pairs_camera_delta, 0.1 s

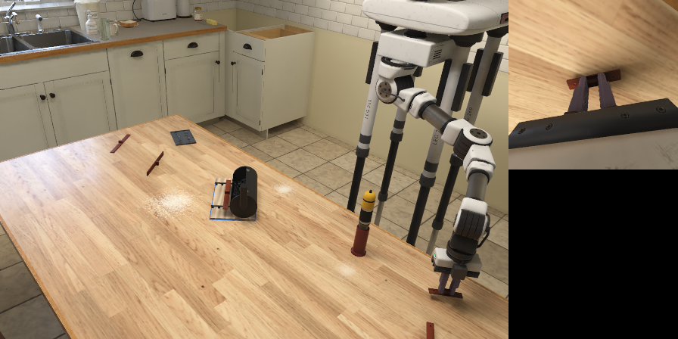R 533 331 1178, -4 87 50, 98 12 -15, 17. Base. Camera 891, 4 -87 -50

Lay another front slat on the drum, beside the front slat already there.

position x=+1 y=-45 z=-24 rotation rx=+0.2 ry=-0.1 rz=+0.0 grip=-7
